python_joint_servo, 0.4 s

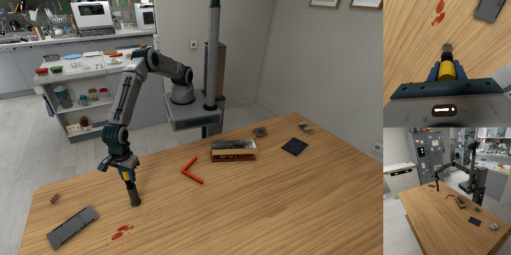R joints -50 55 12 69 -11 57 8, 414 544 170, 0 2 -100, 82 -57 -1, 34. Torso joints 572. Base. Camera 291 1129 811, -20 -78 -59, -97 26 -2
arm.servo_j([-0.875, 0.962, 0.213, 1.197, -0.197, 0.990, 0.138])
arm.gripper.move(0.034)
torso.move(0.572)
base.move(0.000, 0.000, 0.000)

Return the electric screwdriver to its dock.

arm.servo_j([-0.874, 0.966, 0.213, 1.193, -0.196, 0.999, 0.136])
arm.gripper.move(0.052)
